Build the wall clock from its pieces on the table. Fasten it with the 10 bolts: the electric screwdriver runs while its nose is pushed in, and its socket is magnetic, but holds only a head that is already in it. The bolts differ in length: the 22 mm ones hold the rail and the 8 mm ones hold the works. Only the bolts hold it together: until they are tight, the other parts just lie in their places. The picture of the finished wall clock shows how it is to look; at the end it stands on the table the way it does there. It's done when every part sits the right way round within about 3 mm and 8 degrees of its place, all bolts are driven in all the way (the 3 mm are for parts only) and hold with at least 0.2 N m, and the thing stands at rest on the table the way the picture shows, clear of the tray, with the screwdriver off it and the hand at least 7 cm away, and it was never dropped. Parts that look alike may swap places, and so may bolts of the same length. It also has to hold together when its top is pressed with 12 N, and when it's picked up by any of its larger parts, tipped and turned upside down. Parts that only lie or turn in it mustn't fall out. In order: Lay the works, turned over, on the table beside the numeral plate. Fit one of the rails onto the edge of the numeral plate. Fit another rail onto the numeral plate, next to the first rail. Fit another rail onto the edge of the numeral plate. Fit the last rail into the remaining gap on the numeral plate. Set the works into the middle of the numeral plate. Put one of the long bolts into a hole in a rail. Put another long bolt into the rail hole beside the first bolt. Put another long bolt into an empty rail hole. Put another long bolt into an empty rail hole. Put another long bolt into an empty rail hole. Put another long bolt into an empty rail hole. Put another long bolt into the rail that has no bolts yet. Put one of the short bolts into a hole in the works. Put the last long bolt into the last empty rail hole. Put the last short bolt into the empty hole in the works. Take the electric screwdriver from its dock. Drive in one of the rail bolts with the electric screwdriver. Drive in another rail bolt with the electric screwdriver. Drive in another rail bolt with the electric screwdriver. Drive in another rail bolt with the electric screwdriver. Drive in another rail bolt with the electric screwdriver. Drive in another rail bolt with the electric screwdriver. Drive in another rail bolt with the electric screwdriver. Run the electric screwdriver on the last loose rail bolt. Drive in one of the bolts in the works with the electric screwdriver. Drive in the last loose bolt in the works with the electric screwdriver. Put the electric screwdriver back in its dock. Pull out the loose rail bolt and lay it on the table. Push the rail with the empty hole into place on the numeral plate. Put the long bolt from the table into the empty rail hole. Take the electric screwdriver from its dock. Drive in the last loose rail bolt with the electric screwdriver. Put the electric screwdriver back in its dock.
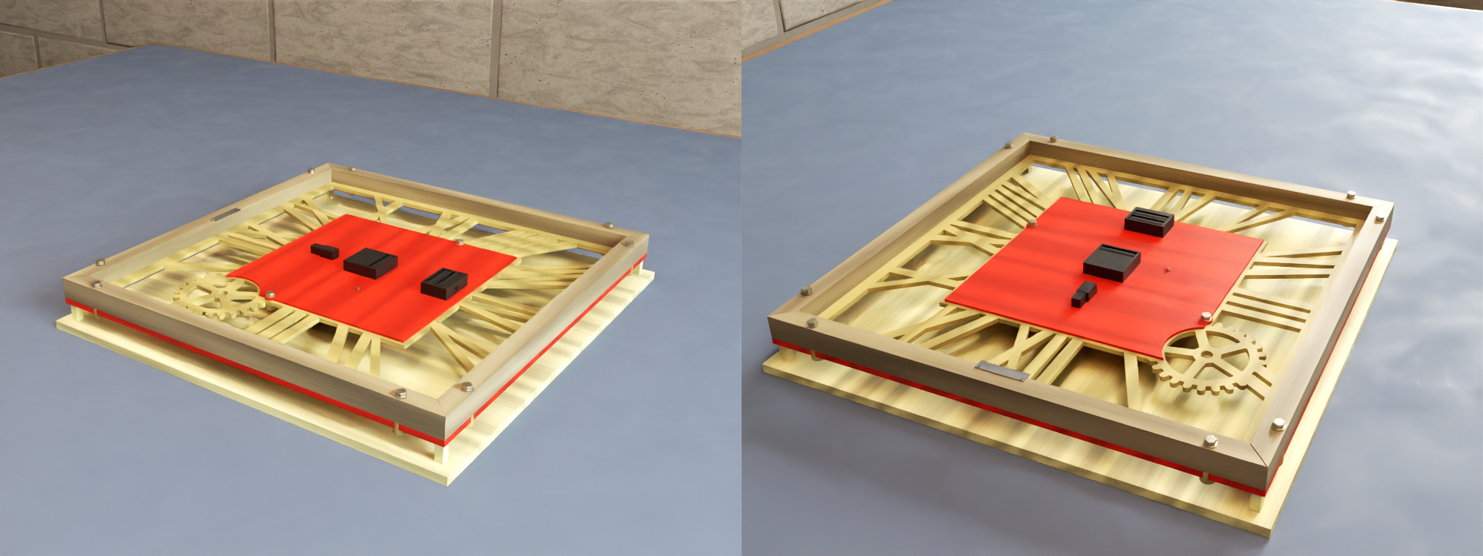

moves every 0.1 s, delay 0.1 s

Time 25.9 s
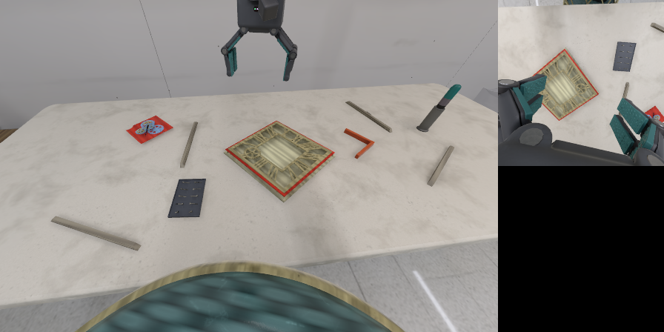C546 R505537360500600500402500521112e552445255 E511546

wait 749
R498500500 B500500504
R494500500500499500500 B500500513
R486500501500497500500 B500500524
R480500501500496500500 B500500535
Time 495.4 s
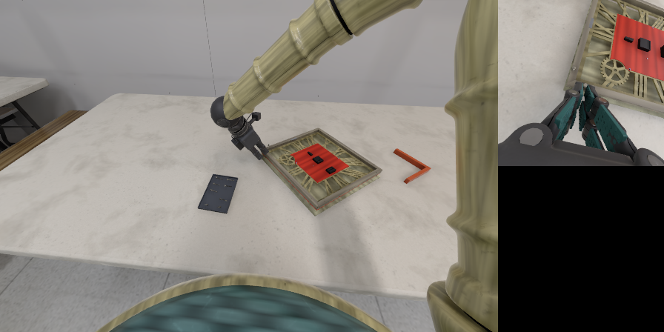C544 R511609383547585525548499412006e560481320 E506544

R500503500
R499503500
hold
hold
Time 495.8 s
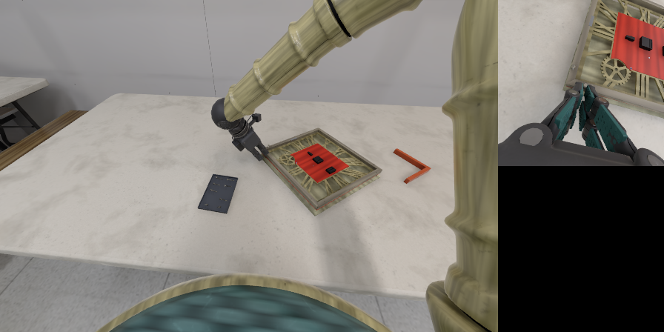C544 R511610383547585525548499412006e559482321 E506544

hold
hold
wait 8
R501500499
hold
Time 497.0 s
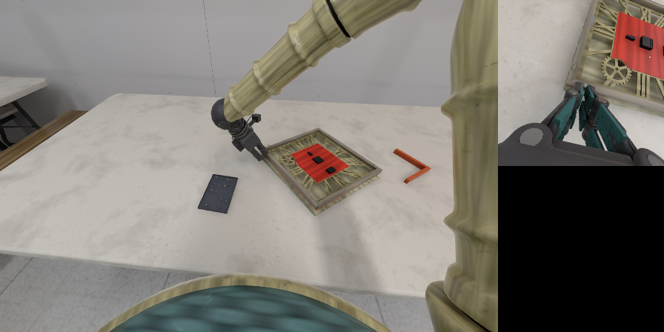C544 R511611383547585525548499412006e560481321 E506544

hold
hold
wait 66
R500500500500500500514
R500500500500500500506
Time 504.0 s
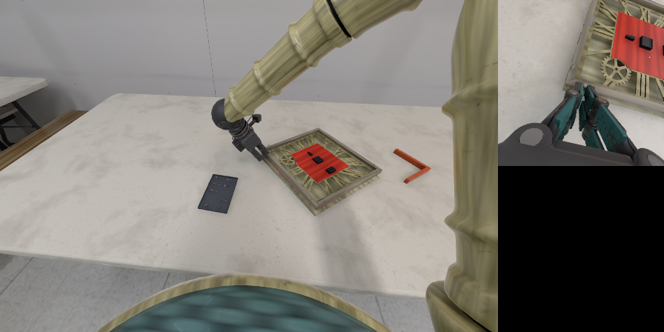C544 R511611383547585525548499412013e560481321 E506544

R500498499
R499490499
R498481499499500499500e505494493
R496475496496496498500
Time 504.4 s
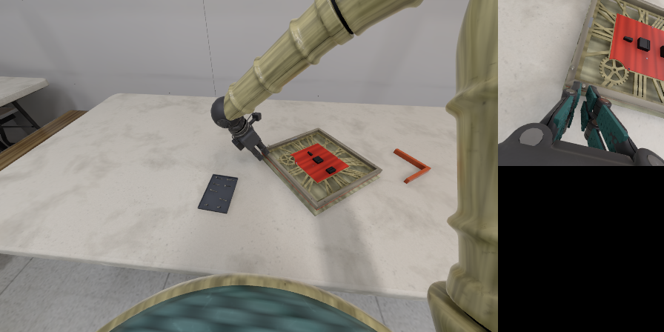C544 R511606383547585524548498412013e561480319 E506544

R494476491492491496500
R491484485487485493500
R488494481483480491500e499505505
R486500482481478491500
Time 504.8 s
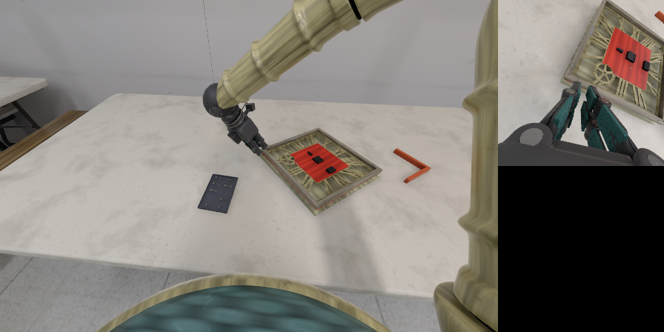C544 R507599377550584519564479426013e562479318 E506544

R486501482480478492500
R486500482480479492500
R487500482480479493500e497512512
R487500482479479494500
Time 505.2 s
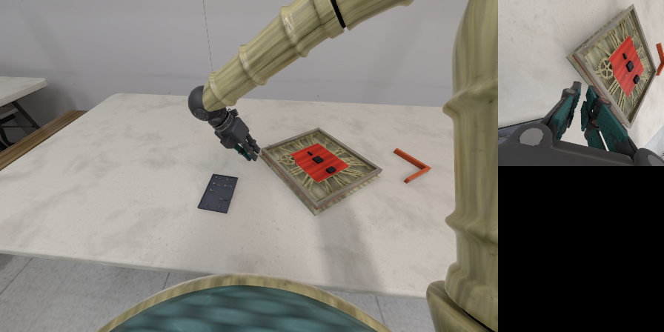C544 R501599369554583511579453461013e560483322 E506544

R488500483479479494500
R487500482479479494500
R486499482479479495500e496515513
R487499482478479496500
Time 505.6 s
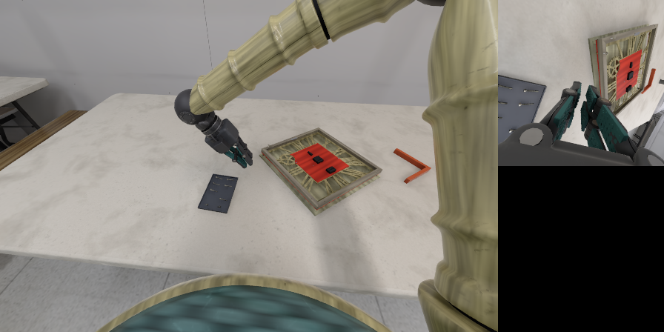C544 R495599362558581504581441504013e558488327 E506544

R487500483478479496500
R486500483478479496500
R486500482478480497500e494518514
R486500481477480498500
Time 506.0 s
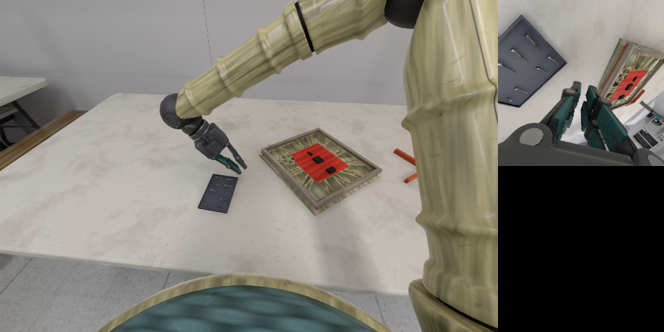C544 R488599353563578495568449553013e556495332 E506544

R487500481477480498500e486508506
R486500481477481498500e482502501
R485499481477481499500
R487500482476481500500
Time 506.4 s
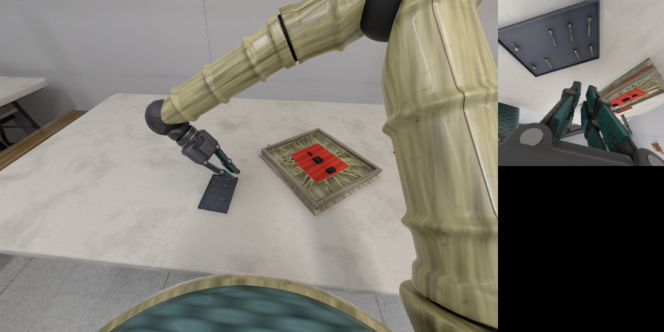C544 R483598346566575489550468581013e550499335 E506544

R488503482476482501500
R488510484479484501500
R489518487483488500500
R494521493490493500500
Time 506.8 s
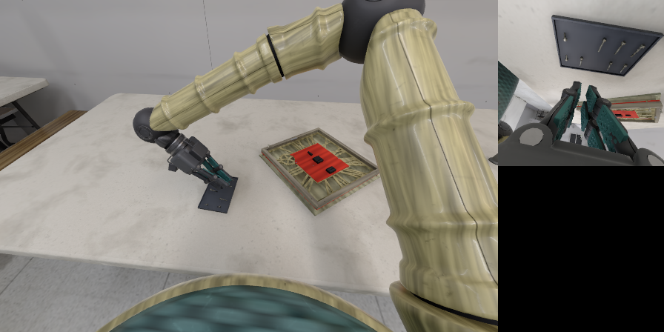C544 R478602339568571482528497596013e547509341 E506544

R498519498
R500510500
hold
hold
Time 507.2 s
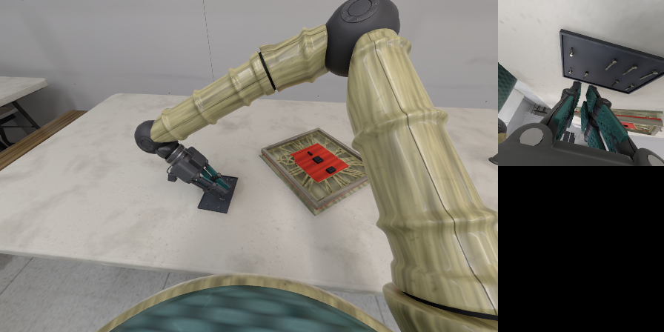C544 R477607339568571482526500597013e545513343 E506544

R500500500
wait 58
R500505500
R500510499
R500512499
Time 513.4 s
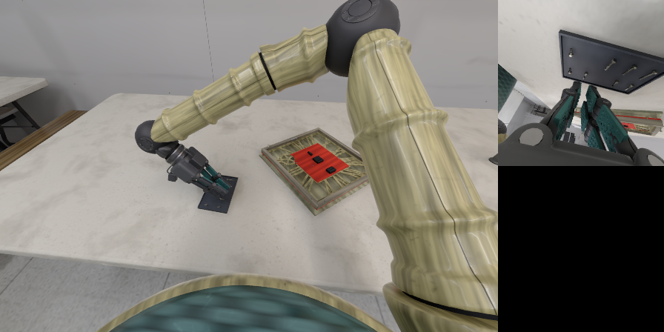C544 R477609339568571482526500596013e545514344 E506544

R501510500
R501507500500501500500
R500505499
R500503499
